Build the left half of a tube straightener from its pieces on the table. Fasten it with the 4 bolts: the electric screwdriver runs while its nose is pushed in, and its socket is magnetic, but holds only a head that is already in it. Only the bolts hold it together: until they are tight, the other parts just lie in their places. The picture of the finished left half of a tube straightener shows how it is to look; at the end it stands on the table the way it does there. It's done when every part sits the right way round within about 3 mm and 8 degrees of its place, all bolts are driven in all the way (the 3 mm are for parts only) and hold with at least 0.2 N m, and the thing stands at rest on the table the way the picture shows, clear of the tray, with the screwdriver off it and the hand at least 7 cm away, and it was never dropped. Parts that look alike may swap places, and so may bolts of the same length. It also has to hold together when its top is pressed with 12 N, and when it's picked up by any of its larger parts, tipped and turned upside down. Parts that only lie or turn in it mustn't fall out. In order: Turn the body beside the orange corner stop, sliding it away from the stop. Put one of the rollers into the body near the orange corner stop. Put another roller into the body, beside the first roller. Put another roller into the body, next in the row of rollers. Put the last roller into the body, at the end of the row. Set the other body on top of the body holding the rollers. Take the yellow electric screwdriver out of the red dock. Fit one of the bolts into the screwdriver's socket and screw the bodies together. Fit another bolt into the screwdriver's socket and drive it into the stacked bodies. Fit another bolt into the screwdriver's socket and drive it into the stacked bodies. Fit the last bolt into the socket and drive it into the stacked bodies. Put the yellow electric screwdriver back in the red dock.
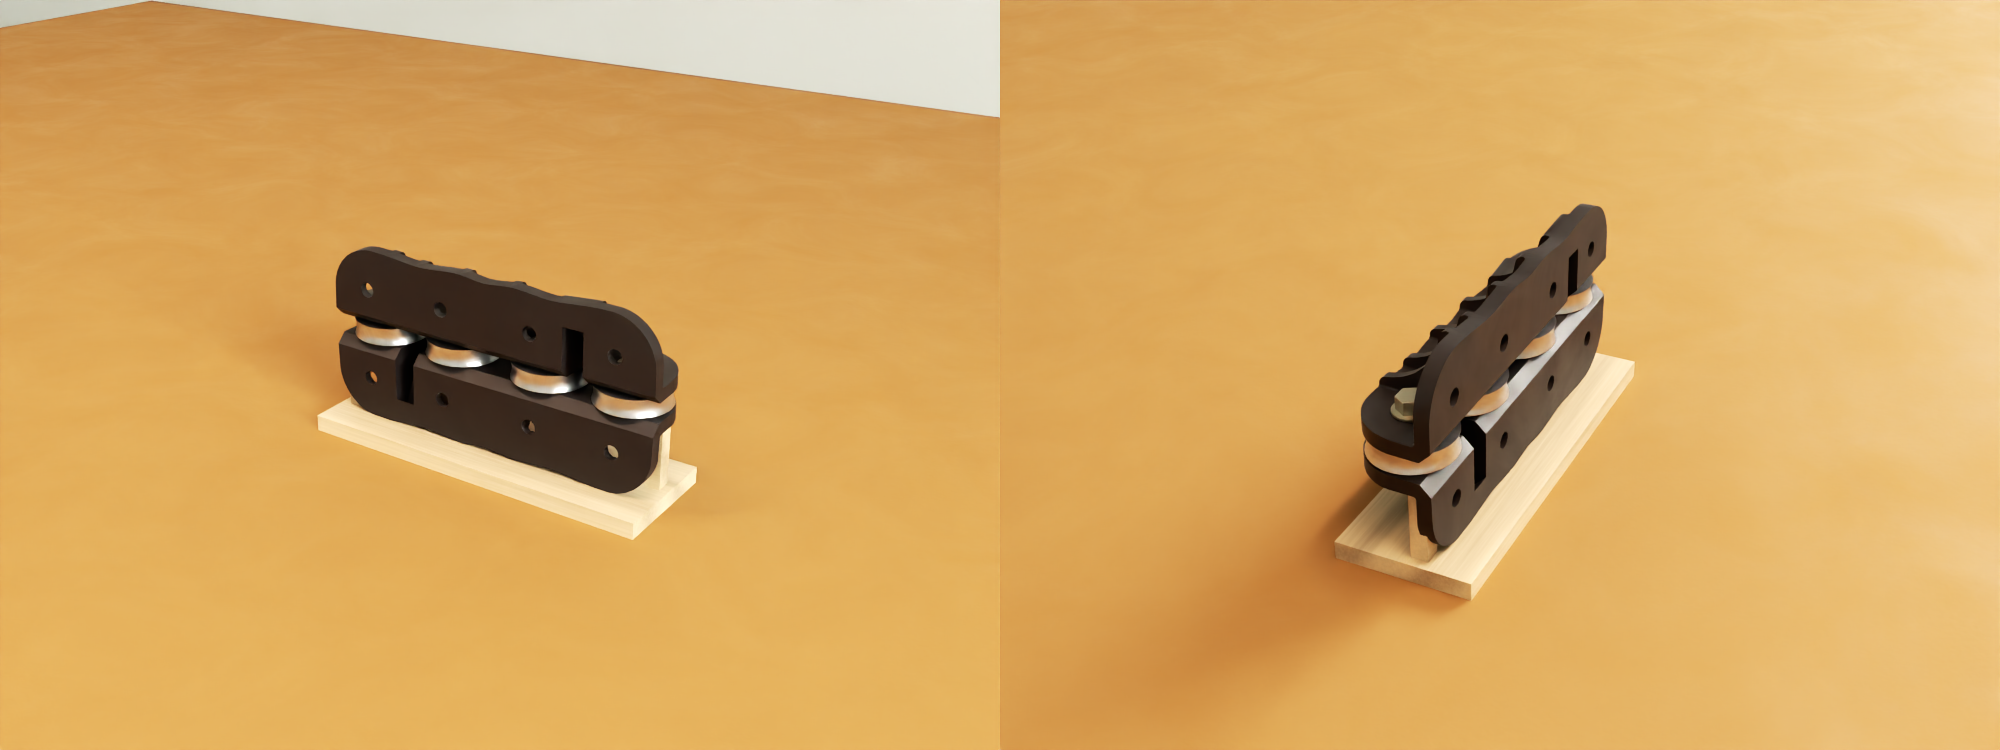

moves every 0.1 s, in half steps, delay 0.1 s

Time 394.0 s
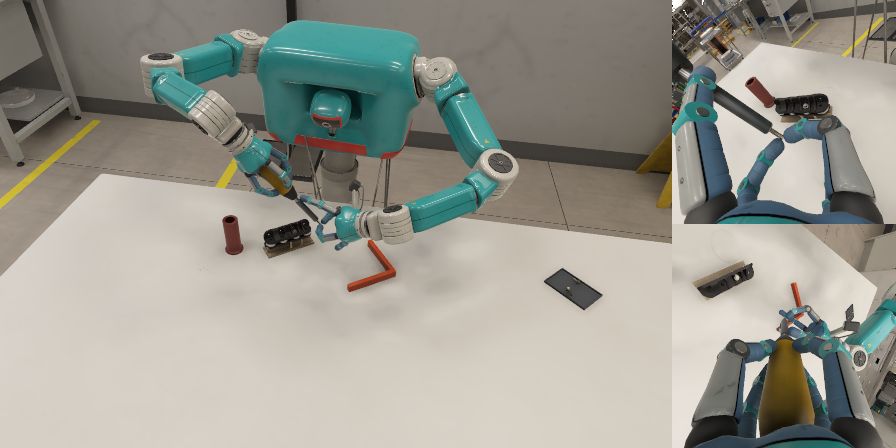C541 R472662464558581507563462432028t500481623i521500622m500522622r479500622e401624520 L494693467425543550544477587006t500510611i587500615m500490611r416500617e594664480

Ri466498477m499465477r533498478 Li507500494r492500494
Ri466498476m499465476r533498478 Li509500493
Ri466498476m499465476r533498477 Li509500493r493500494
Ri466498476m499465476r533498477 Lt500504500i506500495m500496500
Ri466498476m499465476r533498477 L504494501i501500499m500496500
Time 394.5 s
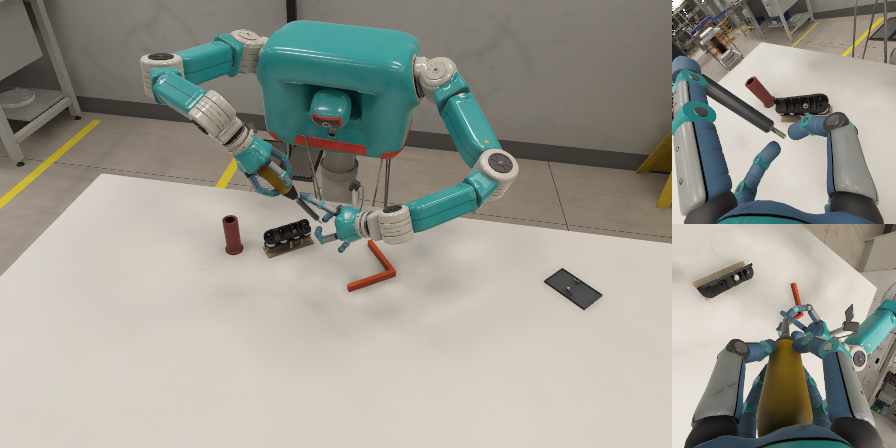C541 R472662464558581507563462432028t500481623i521500622m500522622r479500622e401624520 L494693467425543550544476587016t500515611i596500608m500485611r407500611e594664480

R495496503i466498477m499465477r533498478 L511490496t500504500m500496500
R478494511502502501500i466498477m499465477r533498478 L523484488500498500500t500506500m500494500r499500499
R463494516505506504500i466498476m499465476r533498477 L531480481504496495500t500504500i501500499
R463496516509516508500i466498476m499465476r533498477 L530482483518488481500t500510500m500490500
R471500513513526513500i466498476m499465476r533498477 L519488487531478468500t500503500m500496500
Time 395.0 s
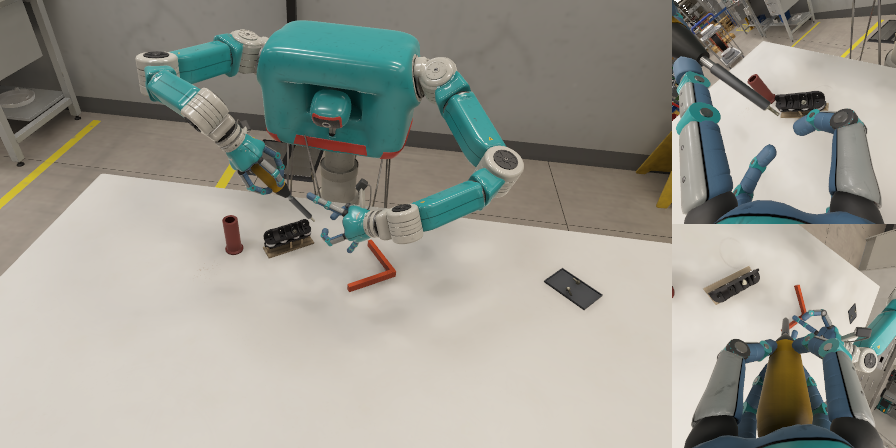C541 R467661466556582507561465429028t500481623i521500622m500522622r479500622e397624522 L499690463425544549541473587030t500522611i595500610m500478611r404500609e597662480

R480500509516530515500i466498477m499465477r533498478 L508498494538474464500t500509501m500490502
R485502506517530517500i466498477m499465477r533498478 L497504500539472462500t500502500m500497500
R489502504517528517500i466498476m499465476r533498477 L492506504539472459500t500506503m500490505
R489502504516528515500i466498476m499465476r533498477 L492506504539470459500t500504502m500495502
R491500505516530515500i466498476m499465476r533498477e510476500 L492506504539470459500t500507506m500492506
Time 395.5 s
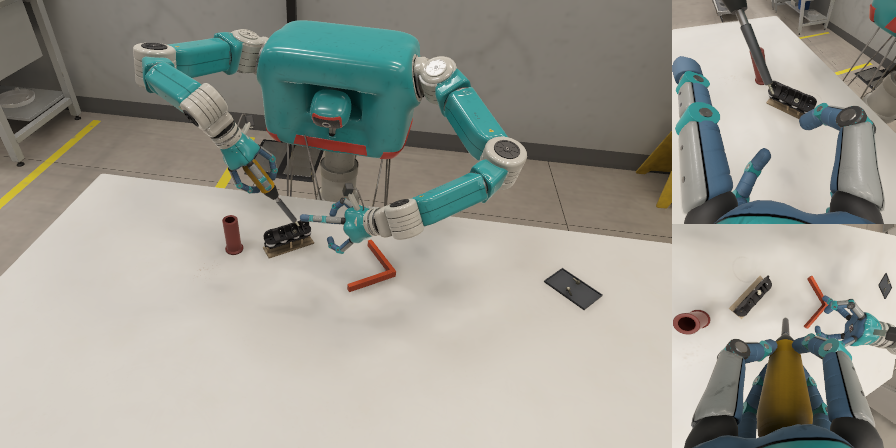C541 R462663467546589507543484411028t500481623i521500622m500522622r479500622e396620524 L499691462430553548503435576049t500531613i595500609m500468614r404500608e596655478

R491502505516530515500i466498477m499465477r533498478 L491508505537470461500t500505504e482470488
R490500502516530515500i466498477m499465477r533498478 L491508505537468461500t500507506m500495505
R490500502516530515500i466498476m499465476r533498478 L491506505536466459500t500503502m500498502
R491504505516530515500i466499476m499465476r533498477 L489508507534466461500t500503503m500497503
R492502504516528515500i466499476m499465476r533498477 L489506507533464460500
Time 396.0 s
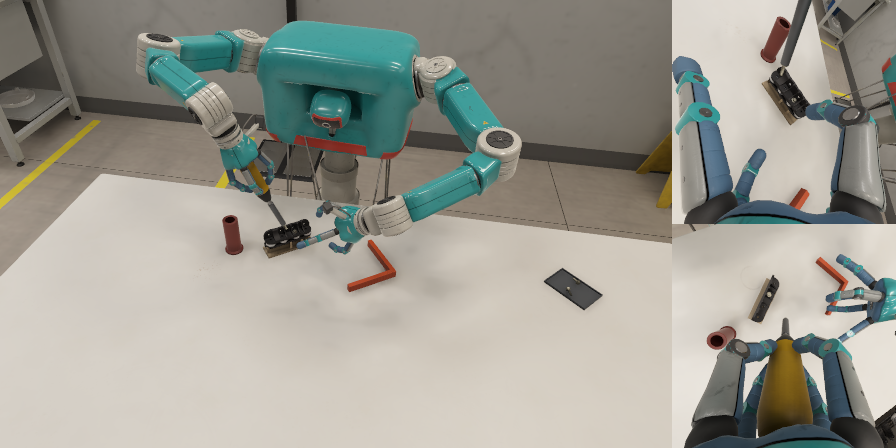C541 R459665468535593509517503401028t500481623i521500622m500522622r479500622e399615523 L497694463437561548457421544064t500539619i595500609m500461620r404500608e591647475

R490502502516528515500i466499476m499465476r533498478 L491506505533464460500m500499501
R489502504516530515500i466499476m499465476r533498478 L491506505532464461500t500501500
R491502505516530515500i466499476m499465476r533498478 L491508505532462461500
R491504505516530515500i466499476m499465476r533499477 L491508505530460460500
R492512506517530514500i466499476m499465476r533499477 L489506504529460462500
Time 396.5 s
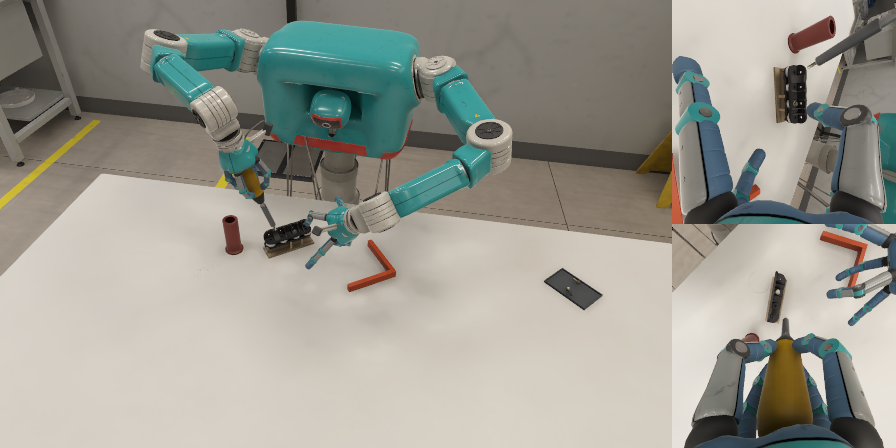C541 R456667469524596515488519402028t500481623i521500622m500523622r479500622e403612522 L494697464444568548422437500067t500540621i595500609m500460621r404500608e585641473

R492520509517528514500i466499476m499465476r533499478 L488506505529460462500e468470495
R494532513511518512500i466499476m499465476r533499478e507504495 L489508507527458460500
R497538516505510507500i466499476m499465476r533499478 L491508505524458461500
R500532516i466499476m499465476r533499478 L491508505525458463500
R501522511i466499476m499465476r533499478 L491508505523456462500
